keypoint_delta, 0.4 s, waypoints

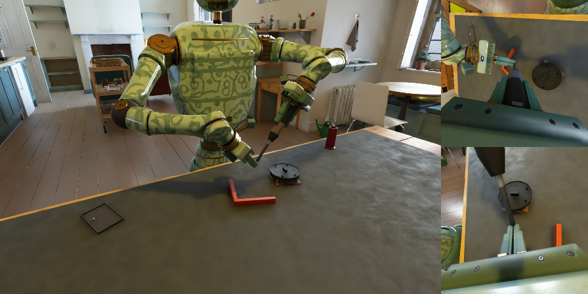R 108 401 749, 60 74 29, 44 0 -90, 1. L 204 269 797, -53 81 -25, 72 58 38, 32. Base. Camera 1252, 0 41 91, 100 1 0

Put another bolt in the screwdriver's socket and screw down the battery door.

R500499499502501496498501504 L500501500477481489523518513 B500499500
